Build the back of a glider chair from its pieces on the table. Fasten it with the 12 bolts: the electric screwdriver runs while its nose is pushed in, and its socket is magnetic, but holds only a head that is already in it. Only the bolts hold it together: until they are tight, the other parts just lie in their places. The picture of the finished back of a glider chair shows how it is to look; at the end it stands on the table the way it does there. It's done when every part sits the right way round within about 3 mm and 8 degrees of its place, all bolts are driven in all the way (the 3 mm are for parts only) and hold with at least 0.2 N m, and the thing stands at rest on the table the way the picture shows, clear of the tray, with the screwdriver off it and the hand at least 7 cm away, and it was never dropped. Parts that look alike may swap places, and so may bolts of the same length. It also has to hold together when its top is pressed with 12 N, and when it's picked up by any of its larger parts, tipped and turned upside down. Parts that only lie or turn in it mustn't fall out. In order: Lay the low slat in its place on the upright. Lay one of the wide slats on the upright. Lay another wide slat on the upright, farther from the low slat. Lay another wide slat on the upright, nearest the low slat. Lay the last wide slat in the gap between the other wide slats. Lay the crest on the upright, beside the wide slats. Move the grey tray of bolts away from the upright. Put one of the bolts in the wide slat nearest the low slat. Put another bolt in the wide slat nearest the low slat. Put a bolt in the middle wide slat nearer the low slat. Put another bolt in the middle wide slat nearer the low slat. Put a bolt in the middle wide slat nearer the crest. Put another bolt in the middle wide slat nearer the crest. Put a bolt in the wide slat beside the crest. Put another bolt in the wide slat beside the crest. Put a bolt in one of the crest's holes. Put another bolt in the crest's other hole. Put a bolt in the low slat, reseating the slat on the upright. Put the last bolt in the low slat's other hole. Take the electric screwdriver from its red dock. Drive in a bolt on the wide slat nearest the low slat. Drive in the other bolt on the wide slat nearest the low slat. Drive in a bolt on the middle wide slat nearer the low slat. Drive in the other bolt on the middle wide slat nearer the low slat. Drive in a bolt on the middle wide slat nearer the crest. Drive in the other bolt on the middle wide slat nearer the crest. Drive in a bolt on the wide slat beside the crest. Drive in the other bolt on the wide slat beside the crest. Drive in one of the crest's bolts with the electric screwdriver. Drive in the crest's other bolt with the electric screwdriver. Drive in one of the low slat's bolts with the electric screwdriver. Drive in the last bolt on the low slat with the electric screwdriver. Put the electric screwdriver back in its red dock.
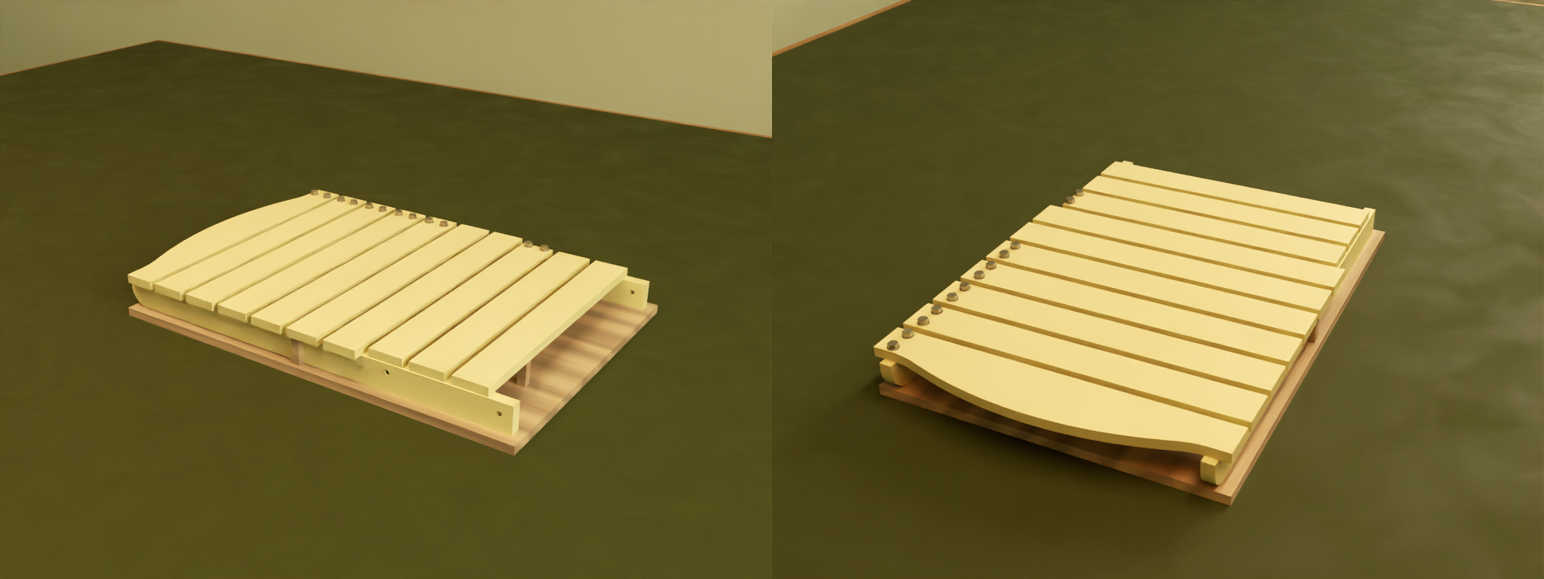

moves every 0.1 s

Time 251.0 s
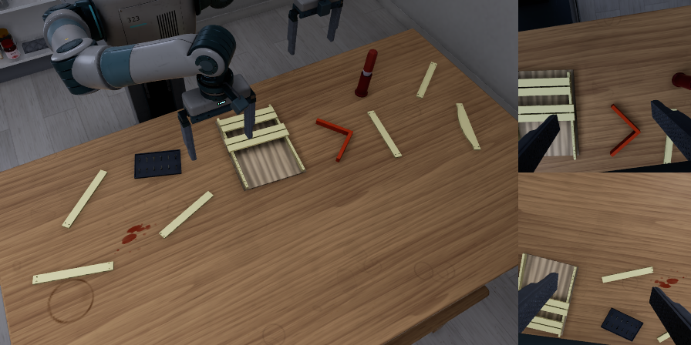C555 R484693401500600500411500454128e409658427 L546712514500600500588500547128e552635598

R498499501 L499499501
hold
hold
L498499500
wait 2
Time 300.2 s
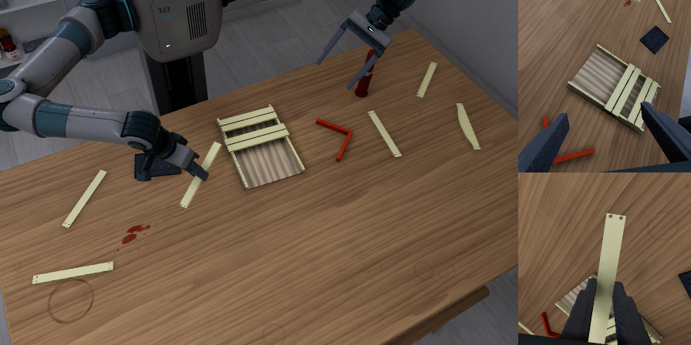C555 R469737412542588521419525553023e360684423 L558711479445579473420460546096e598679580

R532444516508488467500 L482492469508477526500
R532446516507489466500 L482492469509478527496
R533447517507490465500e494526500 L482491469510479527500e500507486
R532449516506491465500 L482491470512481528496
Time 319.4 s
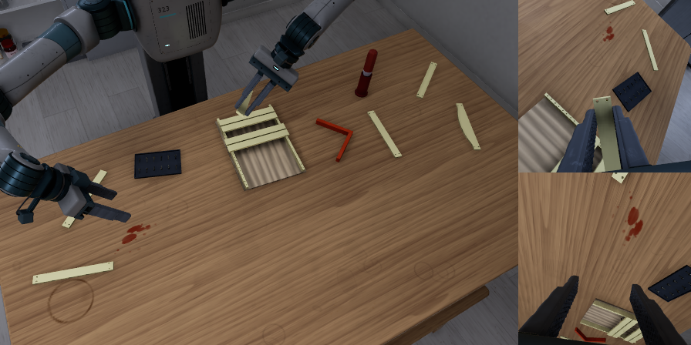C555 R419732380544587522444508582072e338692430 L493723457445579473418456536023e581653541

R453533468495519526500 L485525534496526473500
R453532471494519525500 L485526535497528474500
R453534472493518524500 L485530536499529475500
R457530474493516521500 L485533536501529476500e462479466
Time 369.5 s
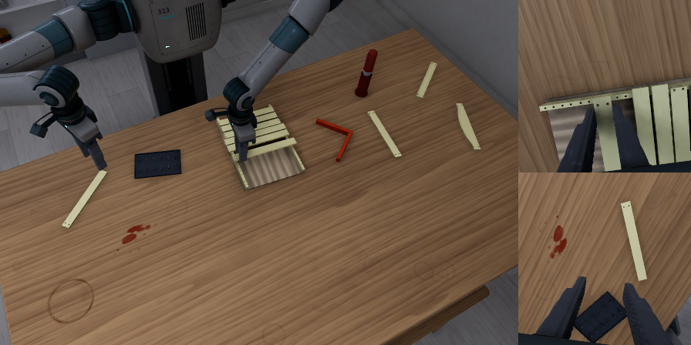C555 R398731416501600501426500568052e321689442 L493771452500600499465501593024e545654499

L500510500500500500500
L501507500
L500504501
hold
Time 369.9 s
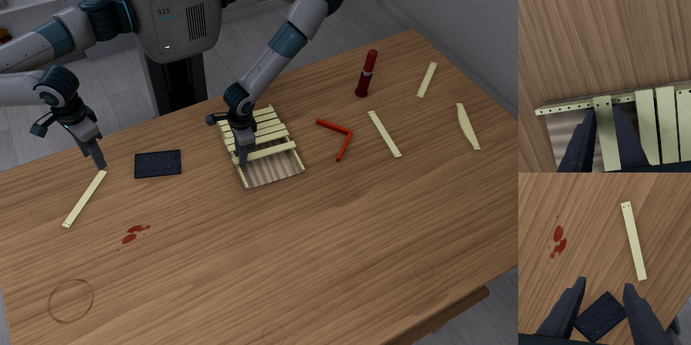C555 R398731416501600501426500568052e321689442 L493774451500600499465500593024e544656498

hold
hold
hold
hold
L501499501
hold
hold
hold
L500499501
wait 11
L500499501500500500509
hold
L501500501
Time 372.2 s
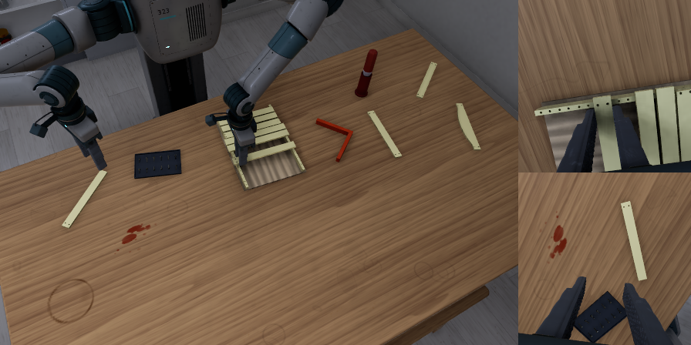C555 R398731417501600501426500568052e321689442 L493774451500600499465500593024e544656498

L501501501
L501502502
hold
L501502502
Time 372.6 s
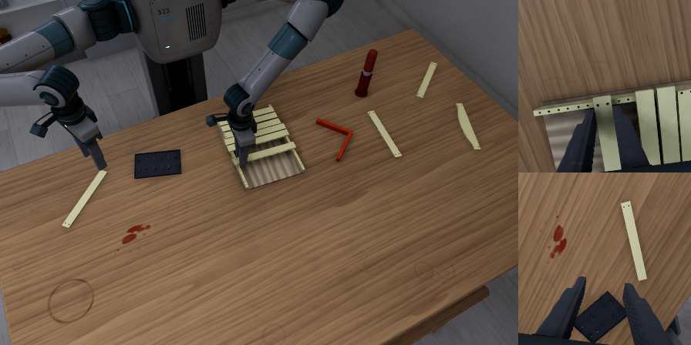C555 R398731417501600501426500568052e321689442 L493775451500600499465500594024e544657498

hold
hold
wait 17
L500500502500500501500
hold
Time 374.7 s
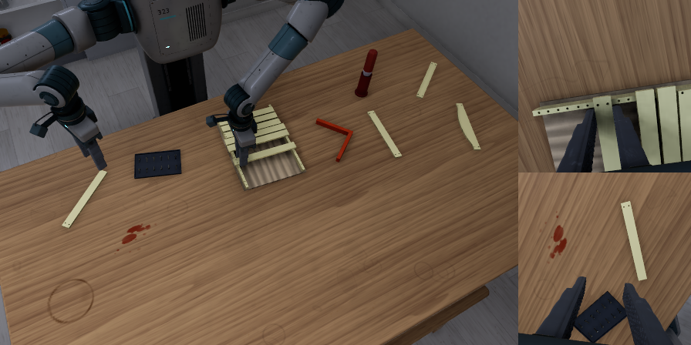C555 R398731417501600501426500568052e321689442 L493776451500600500465500594024e544657498

hold
hold
hold
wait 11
L500499501500500500514
